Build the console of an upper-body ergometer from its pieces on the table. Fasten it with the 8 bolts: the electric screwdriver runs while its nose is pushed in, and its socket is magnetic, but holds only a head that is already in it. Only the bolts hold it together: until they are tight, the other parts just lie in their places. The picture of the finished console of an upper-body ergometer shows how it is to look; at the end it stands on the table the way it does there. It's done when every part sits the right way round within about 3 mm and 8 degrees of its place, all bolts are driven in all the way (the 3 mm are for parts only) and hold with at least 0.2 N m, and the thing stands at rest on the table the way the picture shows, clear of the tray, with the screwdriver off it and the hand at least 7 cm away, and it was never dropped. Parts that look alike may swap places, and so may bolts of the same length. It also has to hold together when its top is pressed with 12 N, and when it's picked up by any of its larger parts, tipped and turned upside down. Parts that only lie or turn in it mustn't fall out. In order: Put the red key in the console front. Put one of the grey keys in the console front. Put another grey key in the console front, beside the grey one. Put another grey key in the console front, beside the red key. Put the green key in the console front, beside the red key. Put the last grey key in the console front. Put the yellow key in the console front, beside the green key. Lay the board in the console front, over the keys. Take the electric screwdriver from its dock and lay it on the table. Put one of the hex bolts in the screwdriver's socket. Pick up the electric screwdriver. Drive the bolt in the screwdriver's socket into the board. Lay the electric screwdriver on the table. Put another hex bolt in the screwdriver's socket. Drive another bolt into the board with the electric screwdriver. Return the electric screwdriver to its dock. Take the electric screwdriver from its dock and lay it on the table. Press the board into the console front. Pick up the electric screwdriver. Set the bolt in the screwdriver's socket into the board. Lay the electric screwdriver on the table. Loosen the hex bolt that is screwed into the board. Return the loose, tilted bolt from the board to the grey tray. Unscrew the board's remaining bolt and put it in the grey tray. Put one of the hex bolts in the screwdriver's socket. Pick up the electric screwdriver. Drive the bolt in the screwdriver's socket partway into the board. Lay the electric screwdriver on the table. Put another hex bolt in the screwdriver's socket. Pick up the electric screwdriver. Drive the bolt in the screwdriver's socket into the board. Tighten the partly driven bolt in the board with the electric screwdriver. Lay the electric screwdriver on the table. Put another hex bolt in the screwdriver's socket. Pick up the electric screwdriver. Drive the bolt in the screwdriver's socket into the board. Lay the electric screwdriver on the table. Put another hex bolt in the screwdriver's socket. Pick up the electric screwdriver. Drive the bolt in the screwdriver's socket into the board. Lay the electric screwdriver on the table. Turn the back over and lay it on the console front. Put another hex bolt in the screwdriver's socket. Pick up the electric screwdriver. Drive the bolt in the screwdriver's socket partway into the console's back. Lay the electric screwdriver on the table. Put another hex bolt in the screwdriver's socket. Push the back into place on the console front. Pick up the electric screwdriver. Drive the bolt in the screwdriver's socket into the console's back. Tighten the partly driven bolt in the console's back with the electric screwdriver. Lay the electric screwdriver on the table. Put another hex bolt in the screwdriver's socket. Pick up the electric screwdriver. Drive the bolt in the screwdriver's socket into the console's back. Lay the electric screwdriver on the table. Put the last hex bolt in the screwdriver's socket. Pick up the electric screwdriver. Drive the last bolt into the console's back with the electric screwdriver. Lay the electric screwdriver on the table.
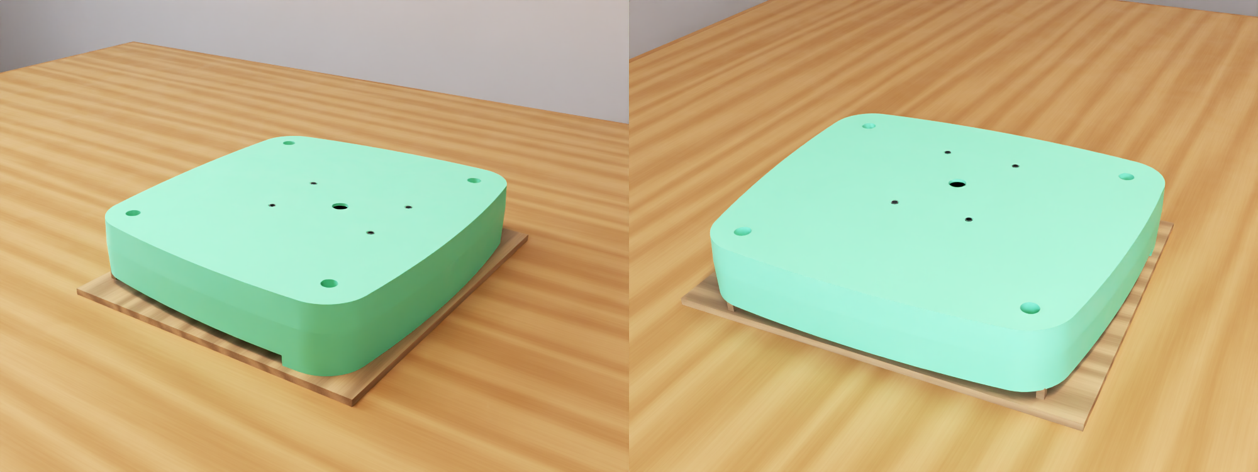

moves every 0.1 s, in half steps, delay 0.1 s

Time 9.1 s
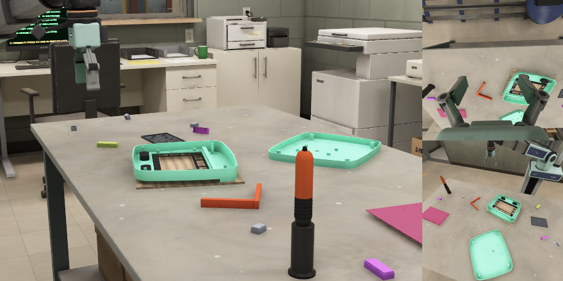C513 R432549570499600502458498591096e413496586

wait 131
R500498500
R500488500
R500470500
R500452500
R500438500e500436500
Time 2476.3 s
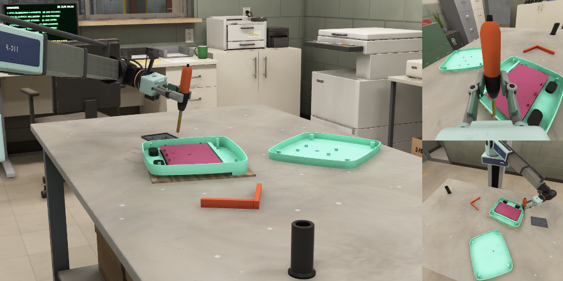C513 R477574699580529448444507417029e421553706

R393556484550524547500
R390556483550524547500
R390558483549524548500
R390558483550522547500
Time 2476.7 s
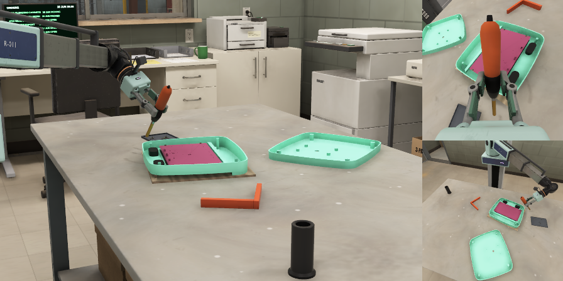C513 R458585696560564452431512429029e414544701

R393556484550522547500
R394554486550522547500
R392552486550524547500
R394552488549522548500
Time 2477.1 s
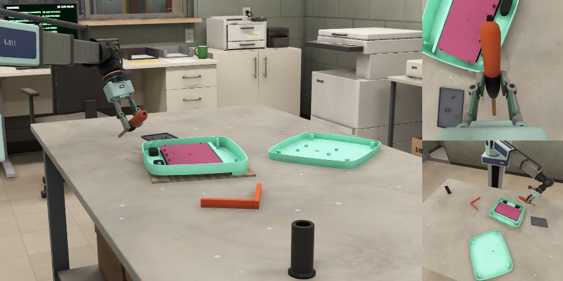C513 R439595693533589469419510443029e411540689

R399550488548522546500
R419548491538518537500
R446548493527512526500
R471550496514506514500
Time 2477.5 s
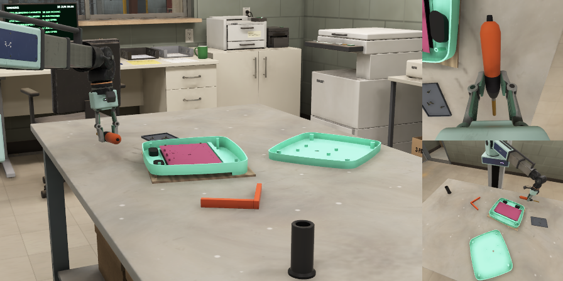C513 R423604692508599490411502454029e409542673

R487550499
R496544500
R498530501
R500518500
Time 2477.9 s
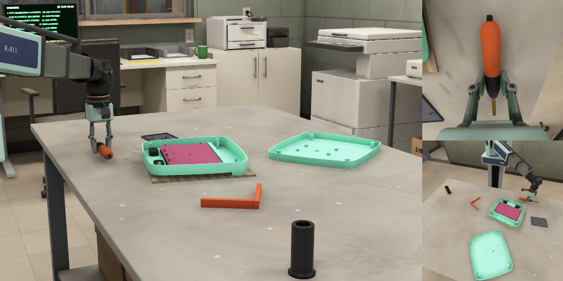C513 R417614691499600498409498458029e408549670

hold
hold
hold
hold
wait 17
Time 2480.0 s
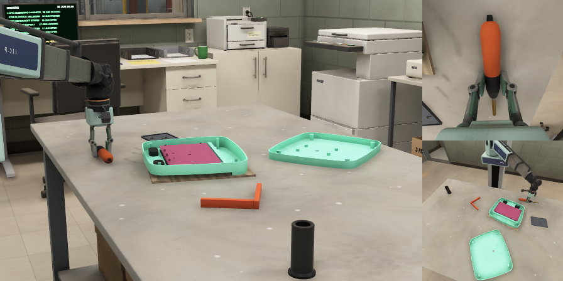C513 R417616691499600498409499458029e409551670

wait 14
R499502498500500500515
hold
hold
R500502500
hold
hold
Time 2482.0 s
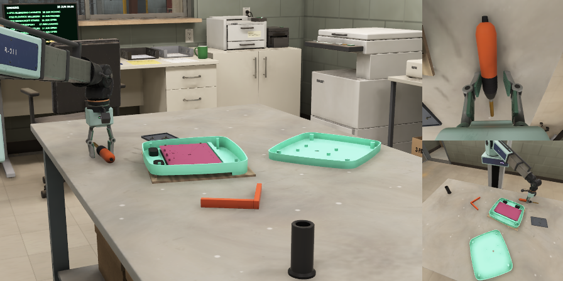C513 R417616691499600498409499458045e408551670

R500496500
R500480500
R503462497
R515442494497502499500
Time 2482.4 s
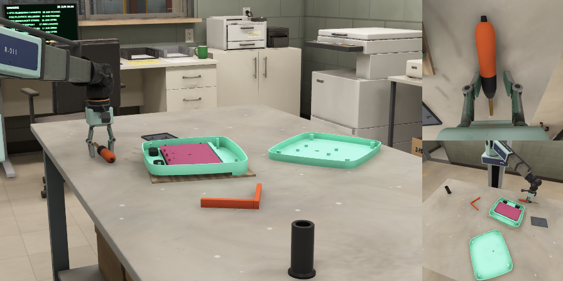C513 R417615691499600498409499458045e408550670

R535436486496504500500
R566446476490506497500
R593464464486508497500
R613478458483510496500
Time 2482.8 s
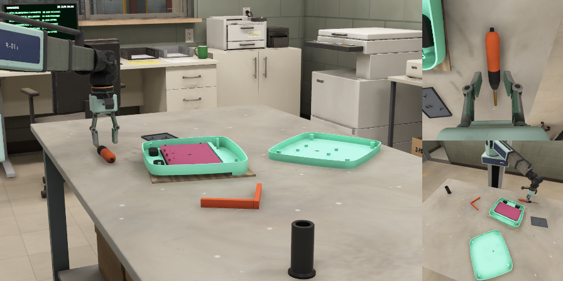C513 R422605689500600496409498460045e413542669

R619482453483512494500
R620482451483512494500
R618478450483512494500
R619478452483510494500
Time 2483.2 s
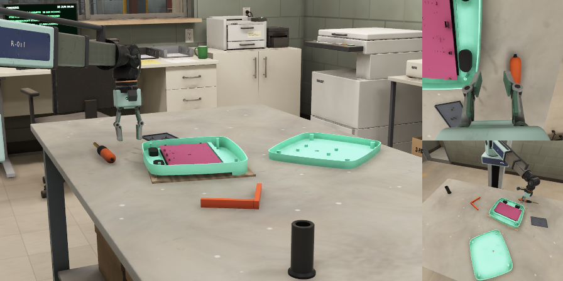C513 R439602682502599488406497465045e429539668

R619478452483510494500
R619478452483510494500
R618478450483510494500
R613480449483510494500
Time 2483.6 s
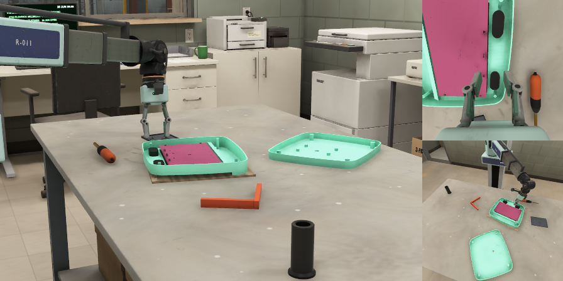C513 R460598674504597477404497471045e446537666

R605482455485510495500
R582486464488508496500
R559490475490506497500
R531496486
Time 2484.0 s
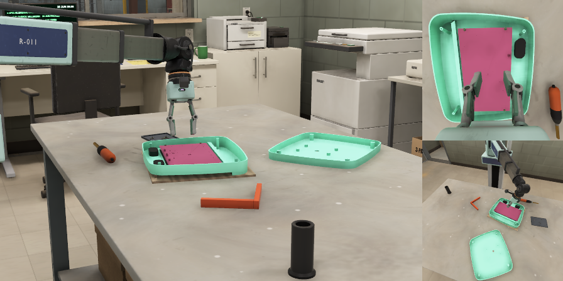C513 R481594665505595468403497478045e462535665

R515498494
R504500499499500498500
hold
hold
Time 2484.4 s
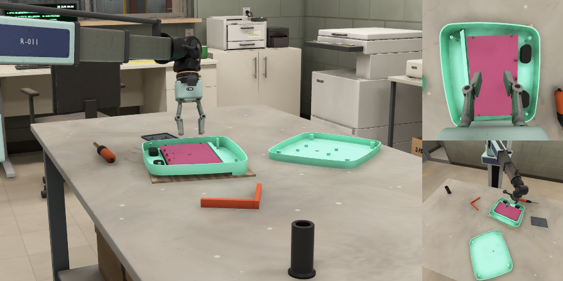C513 R485593663505594465402497479045e466535665

hold
hold
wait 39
R500500500500500500503
R509500507502502499500
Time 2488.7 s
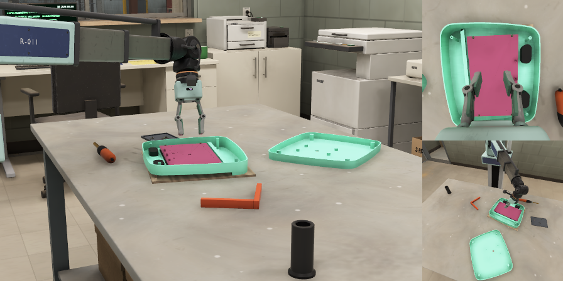C513 R485593663505594465402498479045e465535665

R524502517504508499493
R548504530508516499500
R573508544512524497487
R592510554514528499500
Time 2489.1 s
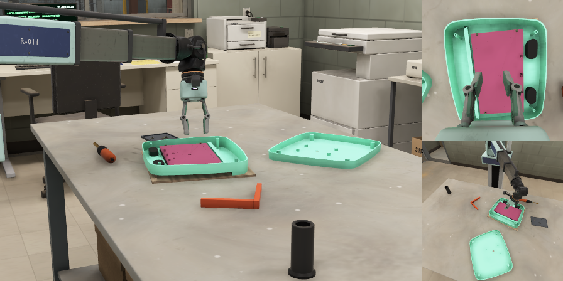C513 R490594666504595468401499485033e469535666

R603510561516532498495
R608512563518532497500
R610512562517534495496
R609512560518532497500
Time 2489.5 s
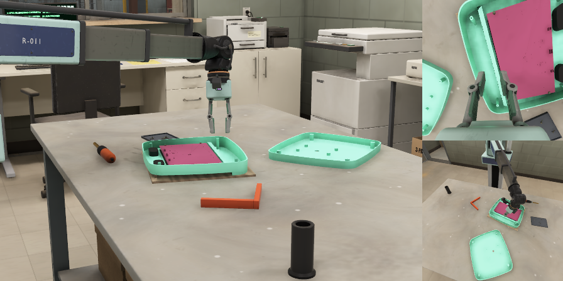C513 R507596677500597476400501504027e487536673

R611512560518532497495
R611512560518532497500
R611512560517534495496
R609512560517534495500
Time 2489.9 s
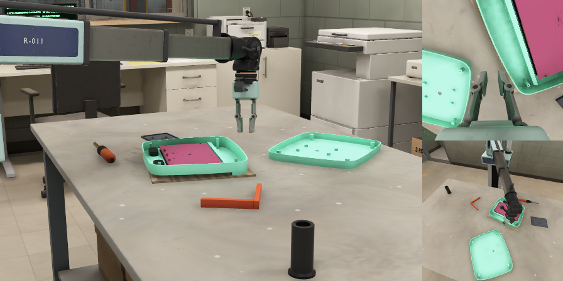C513 R526598688497599487403501524018e506537679

R608514561517534495500
R593520552516528496500
R569530540514522497500
R540536525
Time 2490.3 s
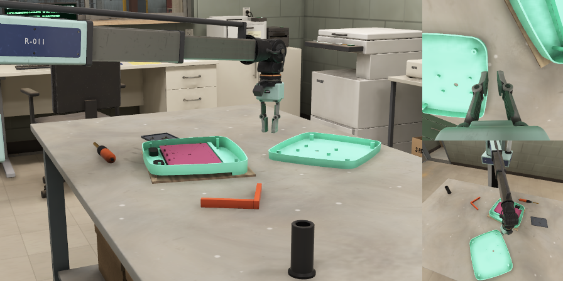C513 R544601698498600497409500542018e524539684

R520538514506506498503
R508530505502502499500
R503518501
R500506500500500500494
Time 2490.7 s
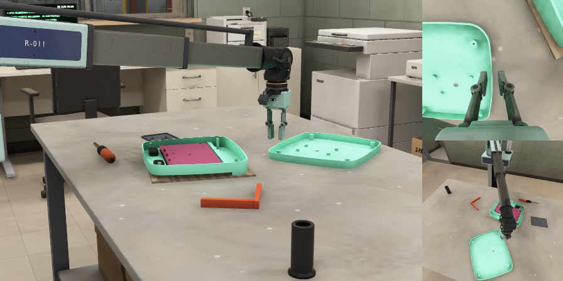C513 R547607700498600500411499545021e529544686

R500502500
hold
hold
hold
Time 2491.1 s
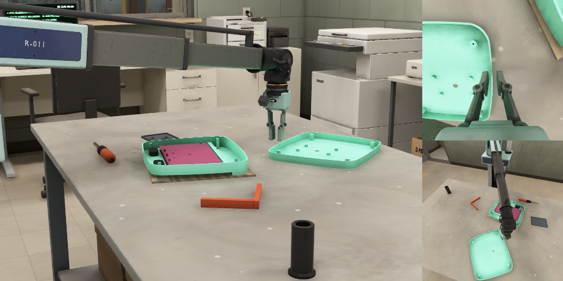C513 R547607700498600500411499545016e529545686

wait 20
R500504500
R500516500
R503526501500502500500
R503532501
R501530502
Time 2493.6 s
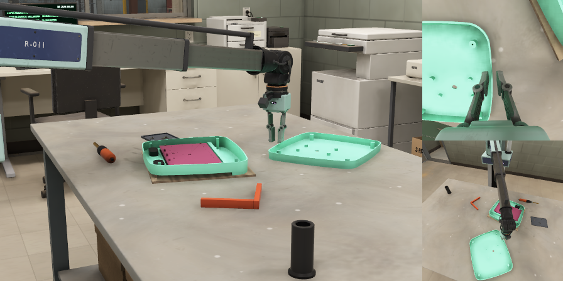C513 R547609700498600500411499546016e529547686

R500524500
R500516500
hold
hold
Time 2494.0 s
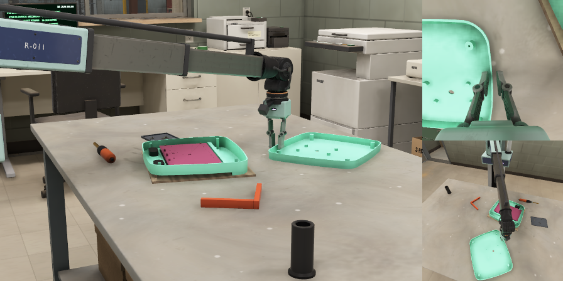C513 R548614700498600499411499546016e529551686

R500500500500500500484
hold
hold
hold
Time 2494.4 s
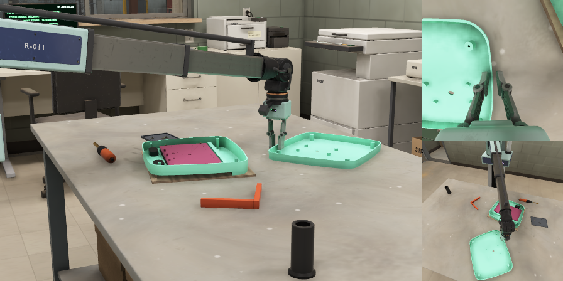C513 R548614700499600500411499546009e529551686

hold
hold
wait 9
R500500496
R504500488
